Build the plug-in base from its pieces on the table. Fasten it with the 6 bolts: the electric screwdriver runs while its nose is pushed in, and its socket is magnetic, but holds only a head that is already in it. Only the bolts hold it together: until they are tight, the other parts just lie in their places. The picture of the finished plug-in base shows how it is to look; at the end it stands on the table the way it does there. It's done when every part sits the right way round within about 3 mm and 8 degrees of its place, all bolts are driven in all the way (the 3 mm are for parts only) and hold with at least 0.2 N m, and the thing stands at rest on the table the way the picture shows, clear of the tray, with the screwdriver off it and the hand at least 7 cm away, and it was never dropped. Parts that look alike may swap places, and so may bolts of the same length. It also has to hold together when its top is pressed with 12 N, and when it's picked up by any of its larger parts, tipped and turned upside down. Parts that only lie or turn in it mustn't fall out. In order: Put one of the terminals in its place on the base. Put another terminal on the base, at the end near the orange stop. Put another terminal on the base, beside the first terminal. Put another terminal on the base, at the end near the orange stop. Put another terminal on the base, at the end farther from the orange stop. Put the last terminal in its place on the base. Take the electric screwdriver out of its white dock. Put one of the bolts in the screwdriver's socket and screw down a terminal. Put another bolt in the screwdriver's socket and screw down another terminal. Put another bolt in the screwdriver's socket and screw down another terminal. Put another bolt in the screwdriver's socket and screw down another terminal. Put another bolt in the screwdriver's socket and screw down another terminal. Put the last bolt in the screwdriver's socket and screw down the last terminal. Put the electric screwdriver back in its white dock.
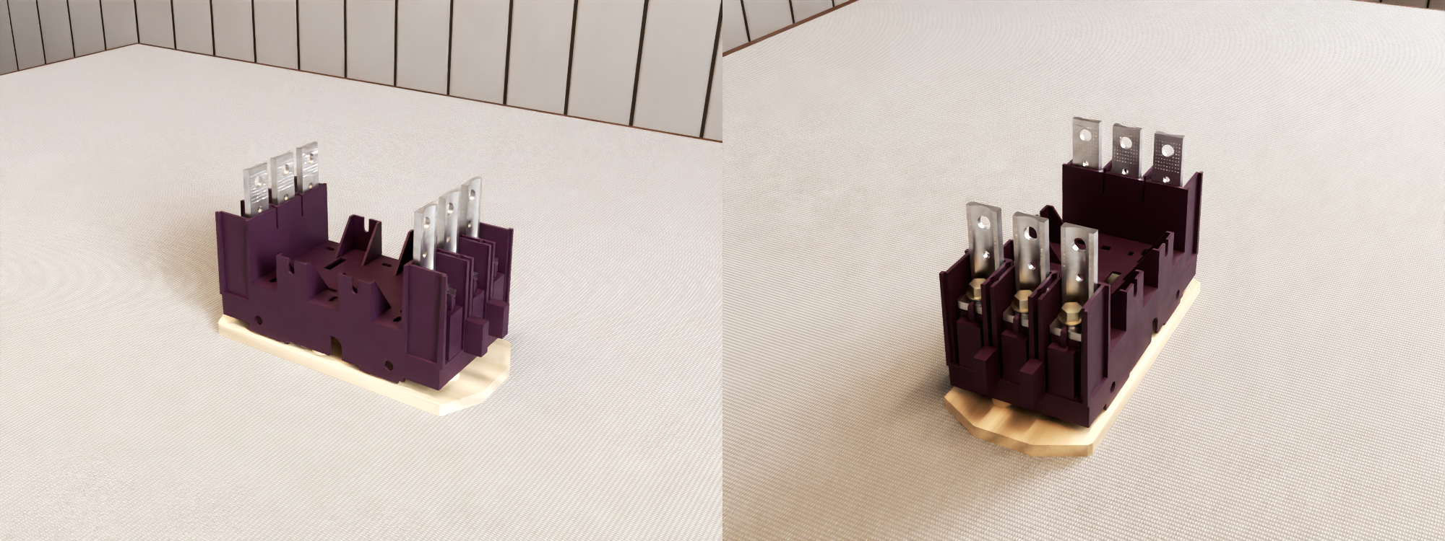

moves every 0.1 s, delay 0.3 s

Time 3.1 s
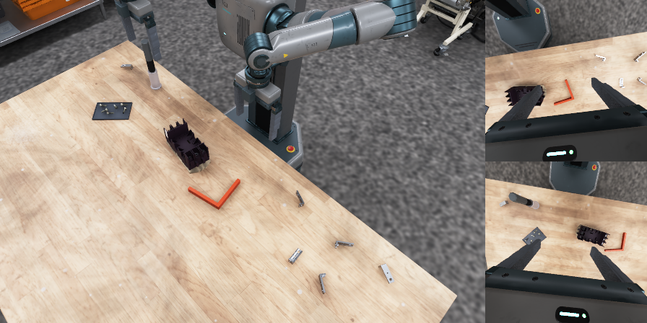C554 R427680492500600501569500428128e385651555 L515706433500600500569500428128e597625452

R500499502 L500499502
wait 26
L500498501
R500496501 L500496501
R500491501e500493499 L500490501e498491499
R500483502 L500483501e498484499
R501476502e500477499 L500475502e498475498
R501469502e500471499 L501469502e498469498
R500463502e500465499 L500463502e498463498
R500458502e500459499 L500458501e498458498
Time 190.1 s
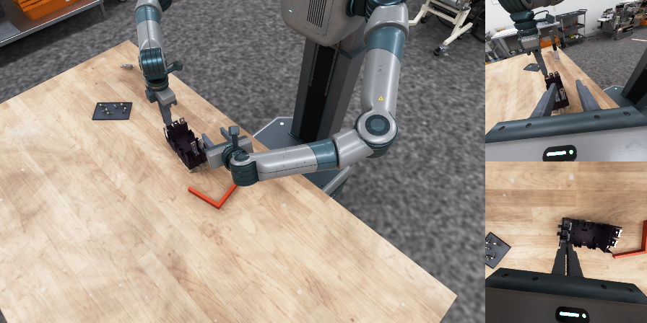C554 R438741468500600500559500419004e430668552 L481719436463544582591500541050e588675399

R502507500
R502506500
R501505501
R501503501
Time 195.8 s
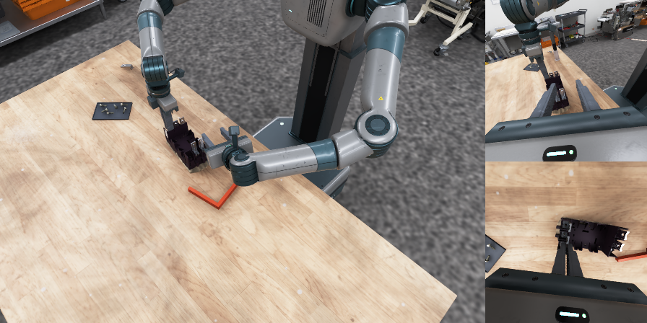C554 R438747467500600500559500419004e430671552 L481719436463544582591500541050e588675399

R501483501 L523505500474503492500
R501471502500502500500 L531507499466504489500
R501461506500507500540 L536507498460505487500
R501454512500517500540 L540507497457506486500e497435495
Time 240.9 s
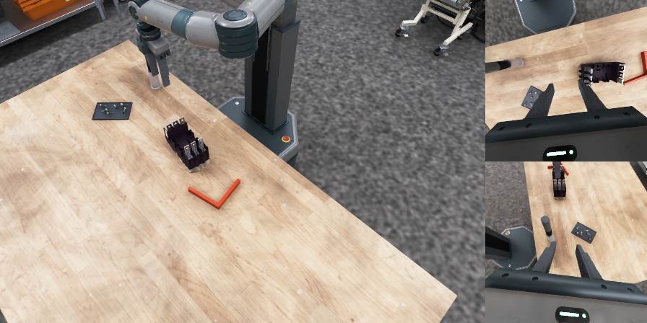C554 R379699568523583449408500460050e371646686 L432713497500600499564499423062e502635446

R491501513 L472489569500497500500
L473491569
R500500503 L474494567501498501500
L476494564501498501500
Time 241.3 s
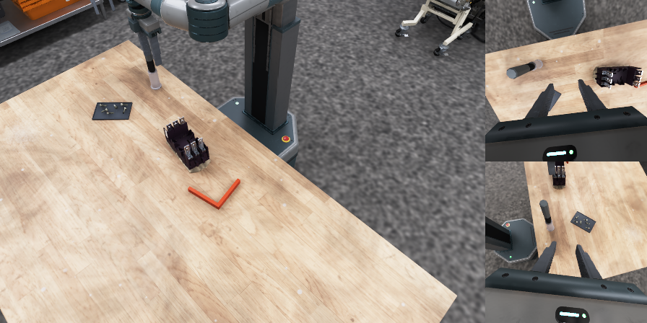C554 R371700577521586453408500460050e376646692 L423709518500600499566499425062e484631457

L478495557501498501500
L482497548
L487502535
L493506521500499501500
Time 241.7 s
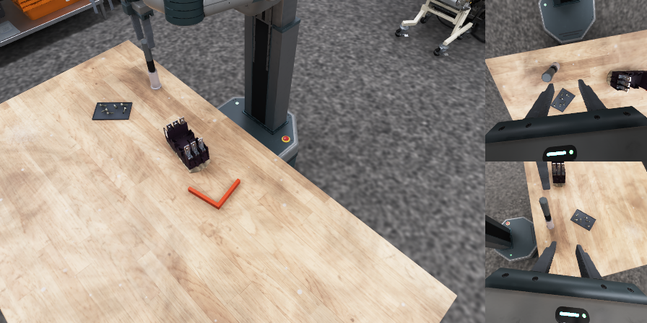C554 R370701579521586454408500460050e376646692 L415706539500600499568499427062e468629472

L497507509
L500505503
hold
hold
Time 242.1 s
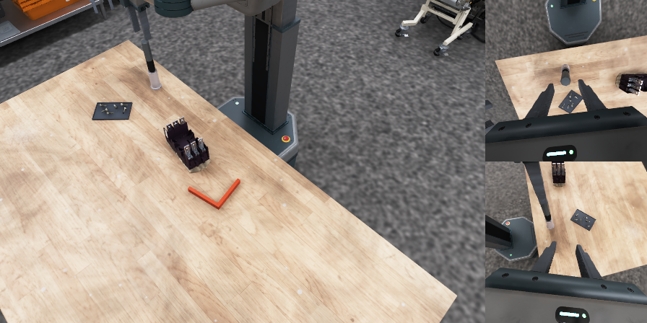C554 R370701579521586454408500460050e376646692 L410707550500600499569499428062e460630482

hold
hold
hold
hold
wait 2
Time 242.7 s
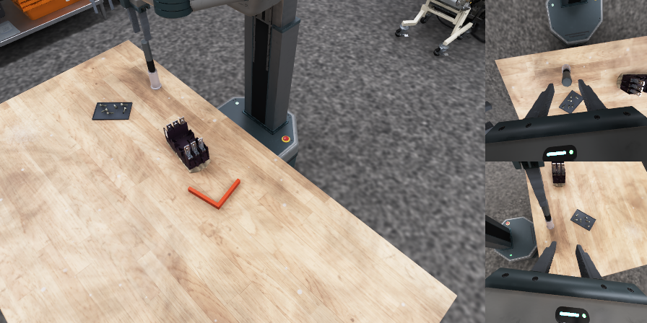C554 R370700579521586454408500460050e376646692 L410708550500600499569500428062e459631482

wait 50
L502502500500498500500
L501506500500495500500
L501514500500489500500
L501521499500483500500
L502529499500478500500e497515501
L502534500501476500500
L503539500501478500500
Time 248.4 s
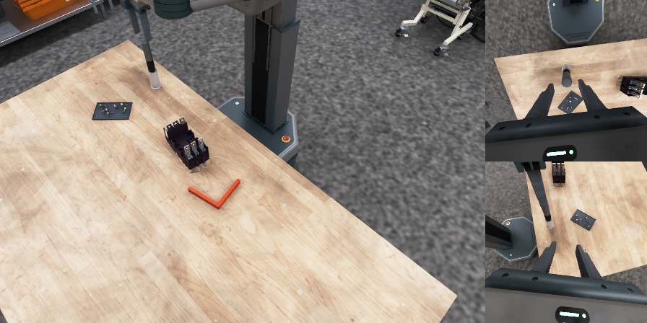C554 R370700579521586454408500460050e376646692 L410710550500600499572499431062e459631482

L502542500500484501500
L502543500500490500500
L501541500
L501534500
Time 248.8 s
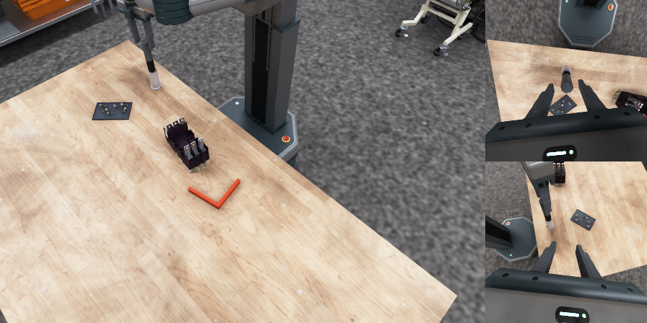C554 R370700579521586454408500460050e376645692 L410720550500600500587499450062e458637482

L502526500e498515503
L502515500500500501500
L502508500
hold
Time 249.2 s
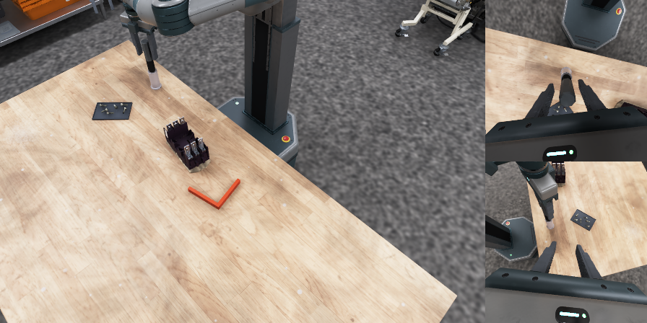C554 R370701579521586454408500460050e376645692 L410733550501600500591499458062e457646483

L501500500
hold
L501499500500500500460
L501499500500500500460
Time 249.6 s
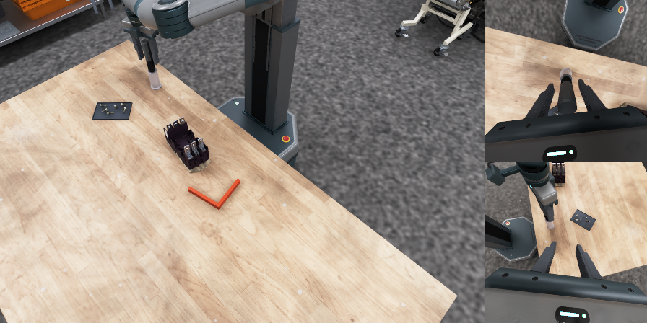C554 R370700579521586454408500460050e376645692 L410738550500600500591499458062e457647483

L502499500500500500460
L502499500500500500467
hold
hold
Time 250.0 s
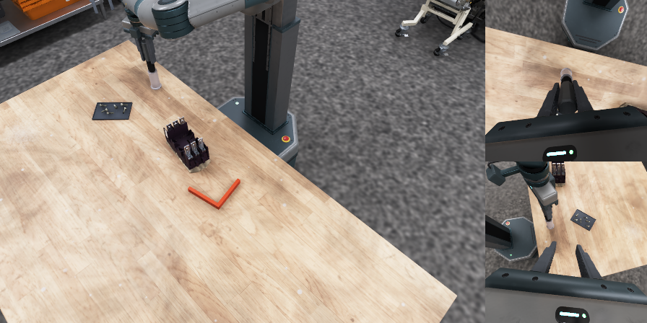C554 R370700579521586454408500460050e376645692 L410738550501600499591499458029e457647483

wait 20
R501500498500500500540 L500496500
R501501494501500500500 L500491501
R501505486503501501500 L501481500
R502509476506502502500 L502467499
R502515465508502503500 L503452499
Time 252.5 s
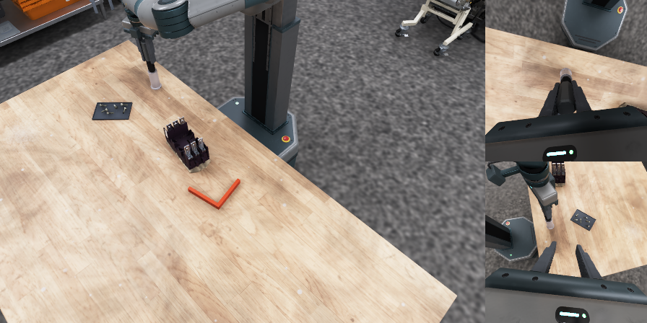C554 R370700579521586454408500460061e376645692 L410738550501600499591499458029e457647484

R501519454510503503500 L502439501
R501524446512504504500 L503431500e505458499
R500528442513504504500e467504417 L507428495
R501531441513504505500 L515432487
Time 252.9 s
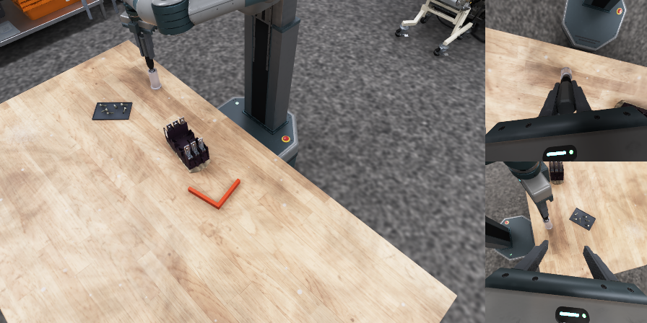C554 R370703573519589458408501461090e371646685 L410730550500600500591500458029e458643483

R502532442513504505500 L524440476
R504536443512504505500 L529453471
R504538443512505505500 L530465470
R504541445511504506500e495512415 L525475476
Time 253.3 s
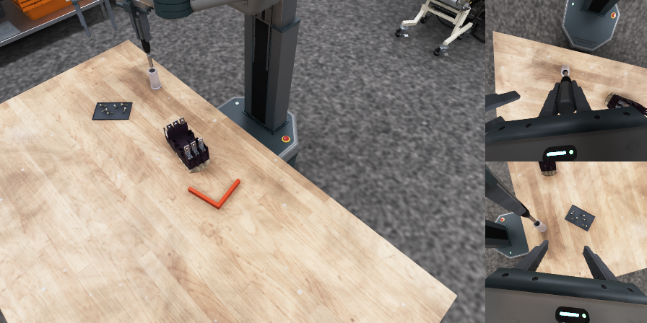C554 R369712556515594469406503465090e360647661 L411709549500600500591499458029e460628481

R503544448511504506500 L518484483
R502547451511504506500 L512490490
R502548453510504505500
R502547456509504505500 L504496498
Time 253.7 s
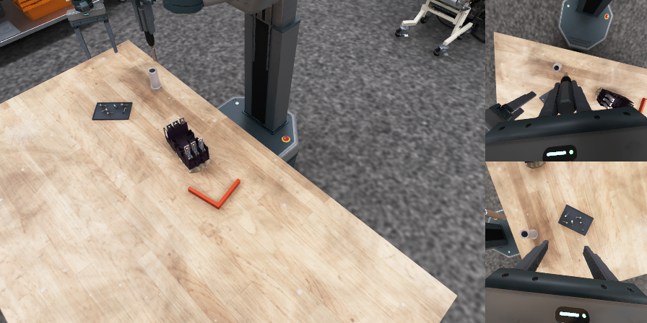C554 R370723538509598482405503469090e356650634 L420696540500600500591500458029e469621472

R502543459508503505500
R501538467507503504500
R501534477
R501529486502501502500
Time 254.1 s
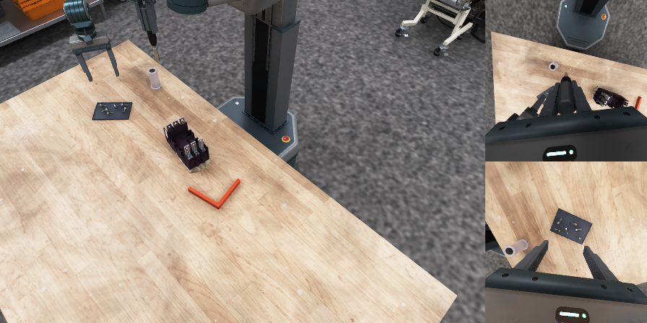C554 R370739522504600494404502474090e358656610 L422694538501600500591499458029e472619470

R502523494
R501515498
hold
hold
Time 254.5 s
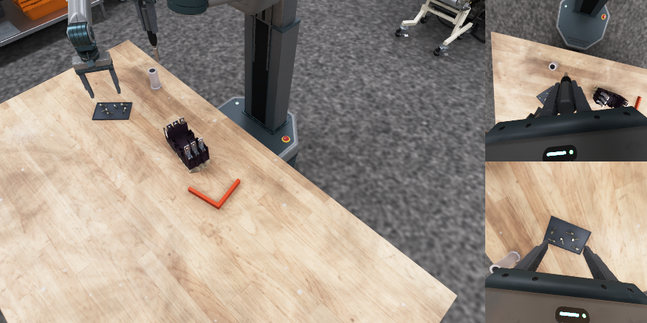C554 R371750513501600500403501476090e363662596 L422694537501600500591499458029e472619470

hold
hold
hold
hold
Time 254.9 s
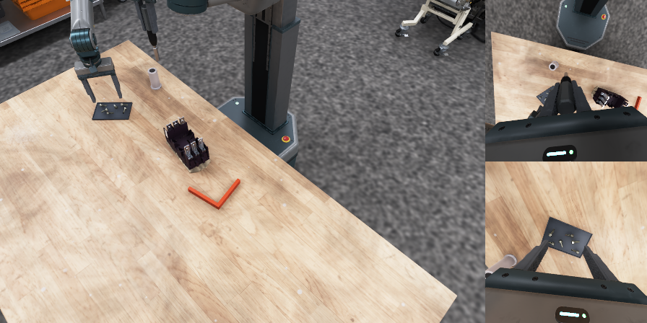C554 R371754513500600500403500476090e364664595 L422694538501600500591499458029e472619470

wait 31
R501499500500501500460
R501500500500504500460
R502501500500509500460
R502503499500517500461
R502505498500526500500
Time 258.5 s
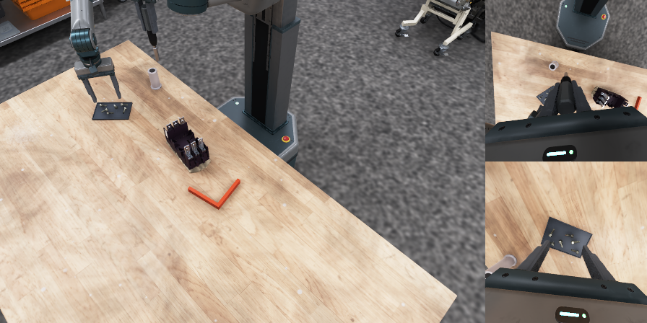C554 R370754513500600500403500477067e364664595 L422694538501600500591499458029e472619470

R502508497500536500500
R502509496500544500500
R503511496500550500500
R503511495500553501500
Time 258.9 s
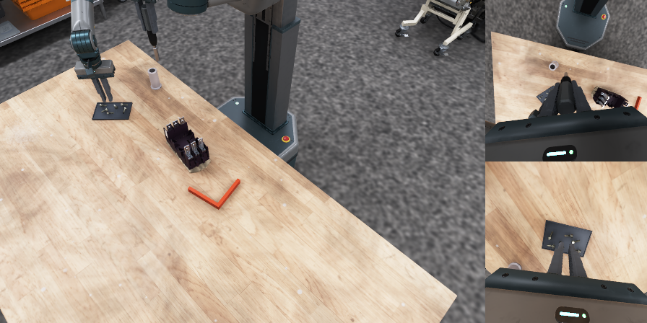C554 R371756512500600500400500495013e364665594 L422694538501600500591499458029e472619470

R503511495500554501500
R504512495500553501500
R503511496500551500500
R503510496500548500500
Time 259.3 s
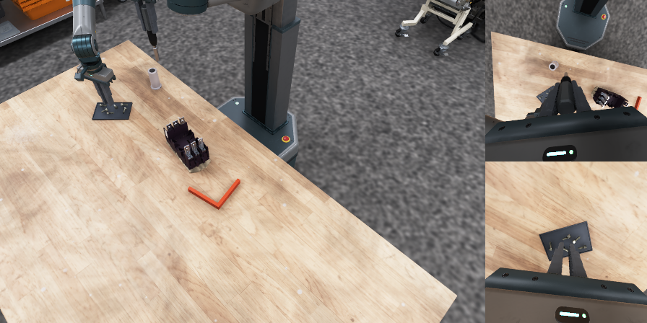C554 R371759511500600500412500547013e365669593 L422694537501600500591499458029e472619470

R502509497500542500500
R502509498500535501500
R501510498500525501500
R502513499500515501500e505507494
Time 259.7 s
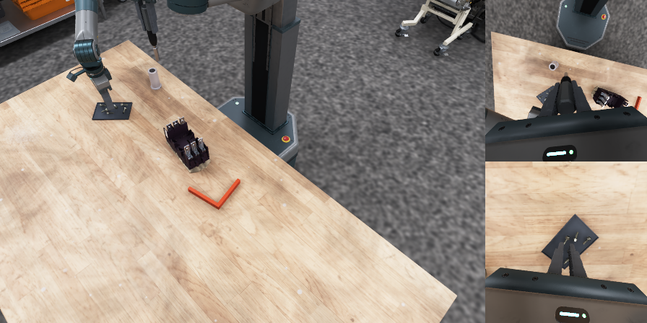C554 R372763509500600500449500586013e367673592 L422694537501600500591499458029e472619470

R502515500
R501515500500503500500
R501512500
R501509500
